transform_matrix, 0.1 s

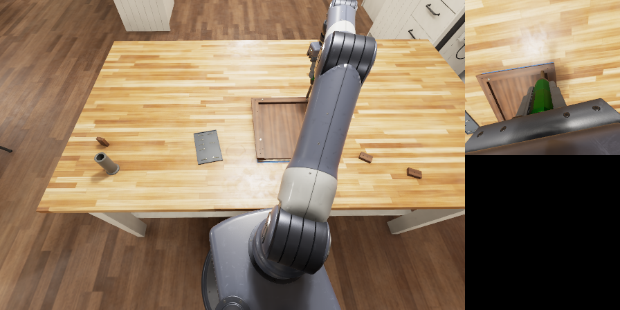R 621 -332 924, 0 0 -100, -6 -100 0, 30. Base. Camera 8 137 1481, 50 -11 -86, -22 -98 0
matrix: 0.998 -0.057 -0.004 0.621 -0.057 -0.998 0.004 -0.332 -0.004 -0.004 -1.000 0.924; gripper: 0.030
base: 0.000 0.000 0.000

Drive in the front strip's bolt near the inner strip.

matrix: 0.998 -0.061 -0.002 0.620 -0.061 -0.998 0.002 -0.332 -0.002 -0.002 -1.000 0.917; gripper: 0.000
